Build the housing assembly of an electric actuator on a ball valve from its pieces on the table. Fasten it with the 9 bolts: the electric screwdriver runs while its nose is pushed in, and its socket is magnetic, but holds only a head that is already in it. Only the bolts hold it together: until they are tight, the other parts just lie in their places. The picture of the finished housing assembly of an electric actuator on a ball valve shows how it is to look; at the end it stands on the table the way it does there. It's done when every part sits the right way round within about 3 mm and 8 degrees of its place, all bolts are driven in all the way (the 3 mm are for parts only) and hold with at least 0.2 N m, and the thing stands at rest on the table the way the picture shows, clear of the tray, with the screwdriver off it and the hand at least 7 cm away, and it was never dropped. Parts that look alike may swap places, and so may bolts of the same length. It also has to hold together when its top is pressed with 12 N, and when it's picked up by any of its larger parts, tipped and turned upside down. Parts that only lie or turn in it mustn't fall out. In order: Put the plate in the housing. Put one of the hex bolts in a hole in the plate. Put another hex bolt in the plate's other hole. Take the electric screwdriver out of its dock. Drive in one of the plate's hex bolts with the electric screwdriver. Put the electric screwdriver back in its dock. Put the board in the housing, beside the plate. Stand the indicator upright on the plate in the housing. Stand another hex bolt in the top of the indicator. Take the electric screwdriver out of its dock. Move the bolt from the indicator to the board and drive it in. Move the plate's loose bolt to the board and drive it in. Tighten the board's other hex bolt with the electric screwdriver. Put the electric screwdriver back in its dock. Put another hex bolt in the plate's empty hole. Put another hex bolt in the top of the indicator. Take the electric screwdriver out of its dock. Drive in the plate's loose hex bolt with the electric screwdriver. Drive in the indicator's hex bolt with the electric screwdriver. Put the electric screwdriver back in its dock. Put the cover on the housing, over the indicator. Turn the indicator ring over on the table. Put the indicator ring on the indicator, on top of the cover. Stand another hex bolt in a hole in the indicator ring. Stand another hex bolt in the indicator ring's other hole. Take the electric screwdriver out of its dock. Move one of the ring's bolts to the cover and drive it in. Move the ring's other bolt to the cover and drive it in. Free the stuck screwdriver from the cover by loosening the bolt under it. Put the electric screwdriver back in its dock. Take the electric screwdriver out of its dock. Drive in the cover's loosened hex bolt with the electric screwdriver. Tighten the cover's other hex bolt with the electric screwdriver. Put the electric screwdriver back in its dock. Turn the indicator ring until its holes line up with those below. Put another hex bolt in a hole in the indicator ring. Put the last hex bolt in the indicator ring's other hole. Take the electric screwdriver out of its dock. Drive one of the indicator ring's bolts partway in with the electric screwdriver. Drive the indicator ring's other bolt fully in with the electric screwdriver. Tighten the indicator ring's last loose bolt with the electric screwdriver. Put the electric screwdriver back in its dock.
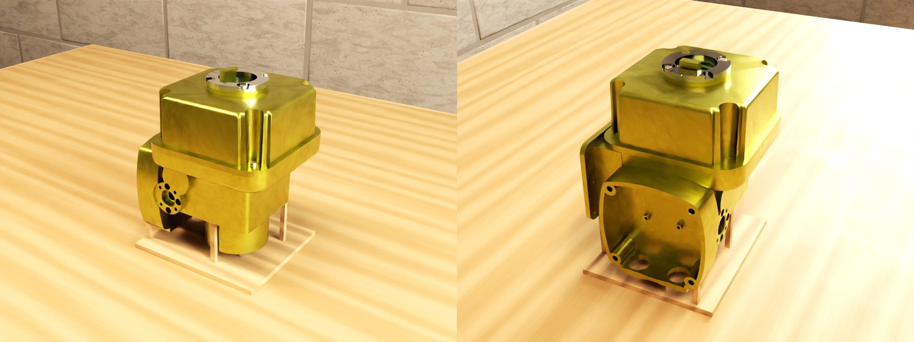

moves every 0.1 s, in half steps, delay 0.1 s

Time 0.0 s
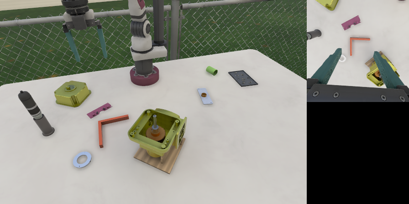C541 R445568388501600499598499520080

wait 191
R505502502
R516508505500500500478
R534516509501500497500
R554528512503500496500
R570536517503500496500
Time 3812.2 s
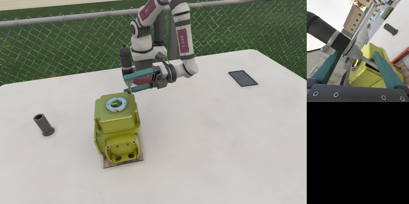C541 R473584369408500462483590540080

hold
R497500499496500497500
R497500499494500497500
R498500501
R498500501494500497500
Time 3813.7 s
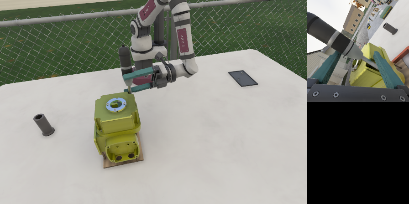C541 R472584370407501462485591538080

hold
hold
R499500498495498498500
R498500501
R498500501492498498500
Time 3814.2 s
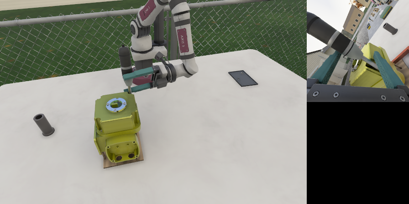C541 R472584370408500462485591538080

R497500499491500496500
R499500498491500496500
hold
hold
hold
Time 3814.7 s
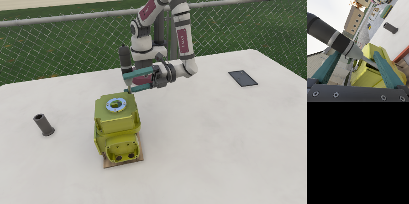C541 R472584370407500462486593534080

hold
hold
hold
hold
hold
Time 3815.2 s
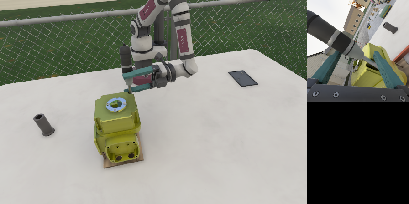C541 R472584370407500463486593534080

hold
hold
hold
hold
R499500498497498499500
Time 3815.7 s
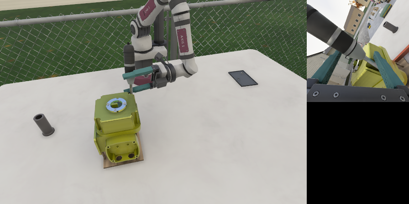C541 R472584370408500462486593533080

R498500501496500497500
R498500501496500497500
R501500502496500500500
hold
R500500500
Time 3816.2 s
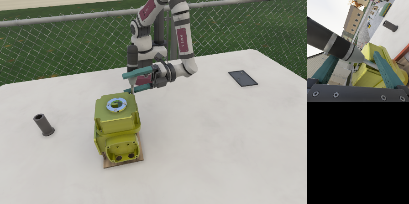C541 R472584370408500462487594531080

hold
hold
hold
hold
hold
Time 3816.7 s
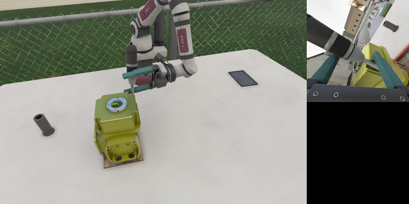C541 R472584370408500462487594531080

hold
hold
hold
hold
hold
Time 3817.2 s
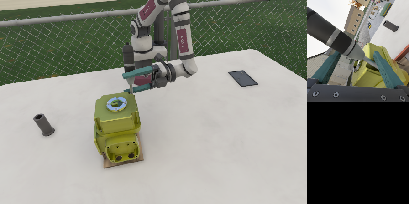C541 R472584370408500462487594531080

R500500500499500498500
R498500501
R498500501496500497500
R498500501495500498500
hold
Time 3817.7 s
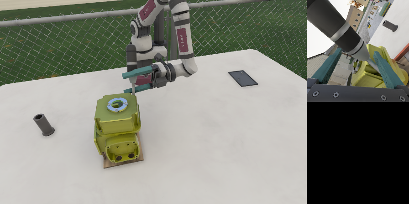C541 R472584371408501462489595529080

hold
hold
hold
R501498497
hold
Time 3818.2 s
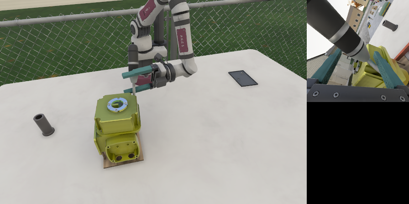C541 R472584371408500462489595529080

hold
hold
hold
hold
hold
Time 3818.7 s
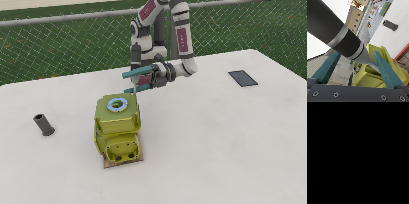C541 R472584371408500462489595528080

hold
hold
hold
hold
hold
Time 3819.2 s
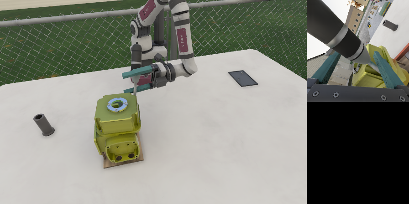C541 R472584371408500462489595529080

hold
hold
hold
hold
hold
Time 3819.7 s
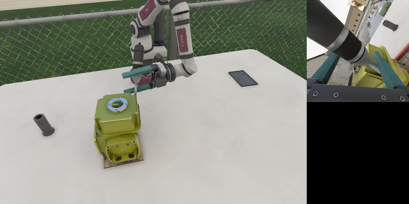C541 R472584371408500462489595529080

hold
hold
hold
hold
hold
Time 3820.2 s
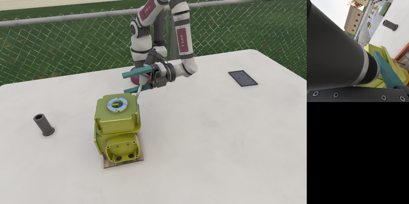C541 R472584371408500462489595529080

hold
hold
hold
hold
hold
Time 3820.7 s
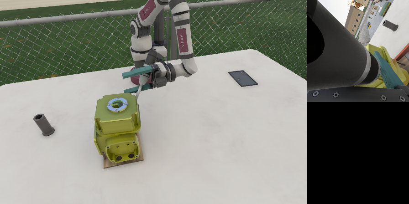C541 R472584371408500462488595529080

hold
hold
hold
hold
hold
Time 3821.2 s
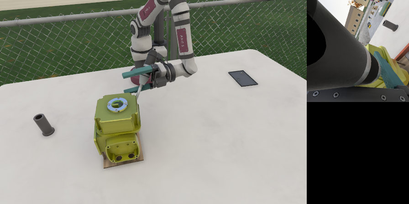C541 R472584371408500462488595529080

hold
hold
hold
hold
hold
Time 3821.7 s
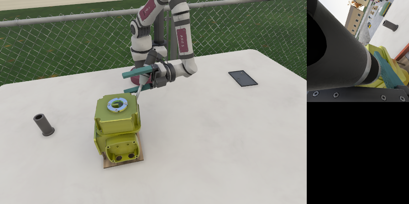C541 R472584371408500462488595529080

hold
hold
hold
hold
hold
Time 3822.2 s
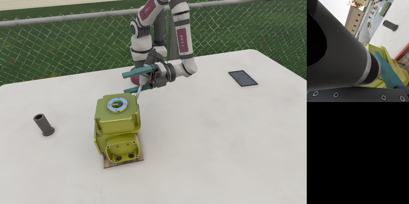C541 R472584371408500462488595529080

hold
hold
hold
hold
hold
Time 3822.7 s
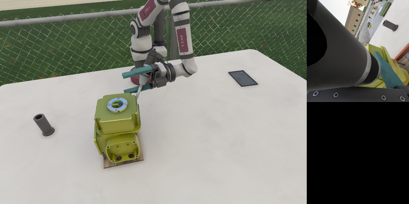C541 R472584371408500462488595529080

hold
hold
hold
hold
hold
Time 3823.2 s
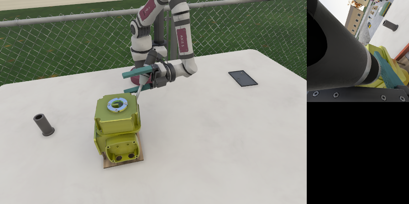C541 R472584371408500462488595529080

hold
hold
hold
hold
hold
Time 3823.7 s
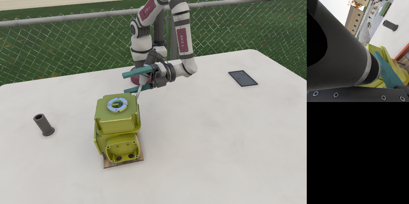C541 R472584371408500462488595529080

hold
hold
hold
hold
hold
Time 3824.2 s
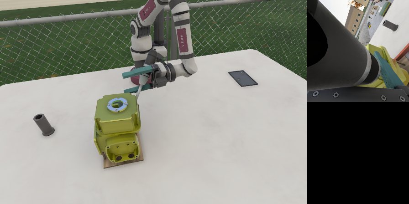C541 R472584371408500462488595529080

hold
hold
hold
hold
hold
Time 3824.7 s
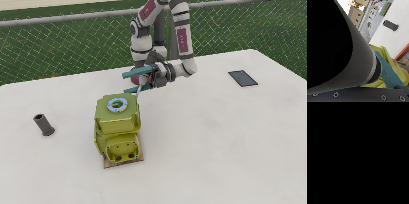C541 R472584371408500462488595528080

hold
hold
hold
hold
hold
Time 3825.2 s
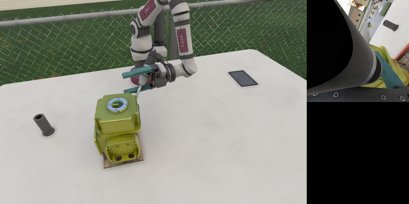C541 R472584371408500462488595528080

hold
hold
hold
hold
hold
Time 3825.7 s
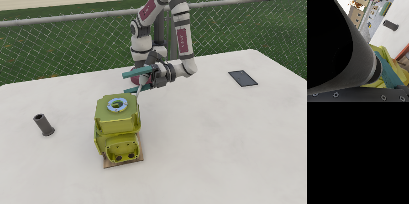C541 R472584371408500462488595528080

hold
hold
hold
hold
hold
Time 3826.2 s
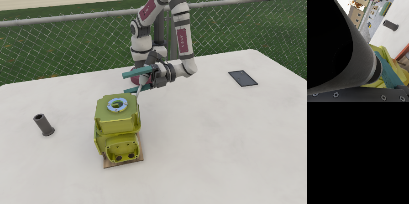C541 R472584371408500462488595528080

hold
hold
hold
hold
hold
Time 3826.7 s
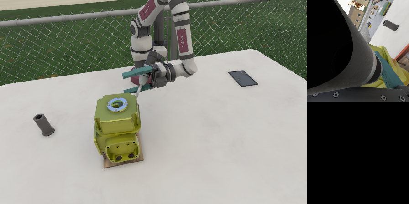C541 R472584371408500462488595528080

hold
hold
hold
hold
hold
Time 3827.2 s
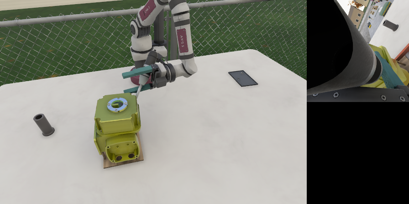C541 R472584371408500462488595528080

hold
hold
hold
hold
hold
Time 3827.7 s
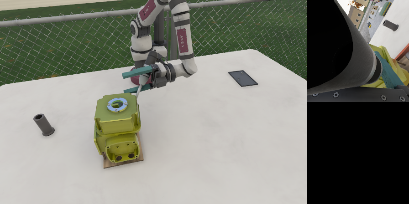C541 R472584371408500462488595528080

hold
hold
hold
hold
hold
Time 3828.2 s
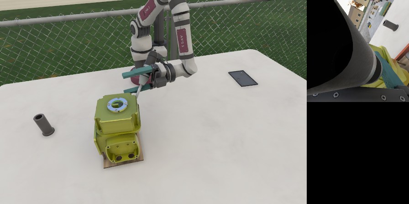C541 R472584371408500462488595528080

hold
hold
hold
hold
hold
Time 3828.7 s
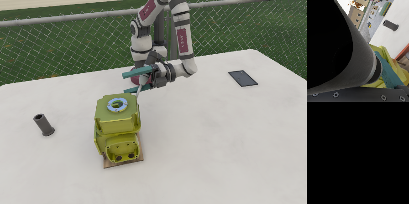C541 R472584371408500462488595528080

hold
hold
hold
hold
hold
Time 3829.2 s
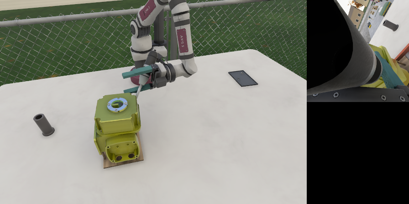C541 R472584371408500462488595528080

hold
hold
hold
hold
hold
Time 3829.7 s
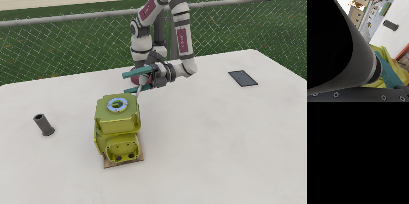C541 R472584371408500462488595528080

hold
hold
hold
hold
hold
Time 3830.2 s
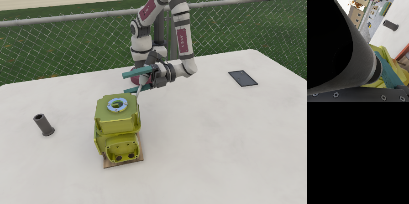C541 R472584371408500462488595528080

hold
hold
hold
hold
hold
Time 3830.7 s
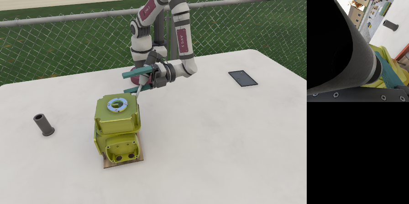C541 R472584371408500462488595528080

hold
hold
hold
hold
hold
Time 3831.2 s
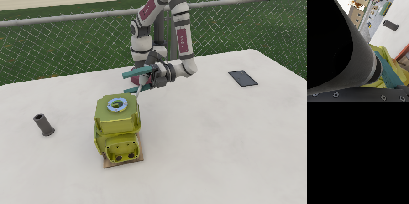C541 R472584371408500462488595528080

hold
hold
hold
hold
hold
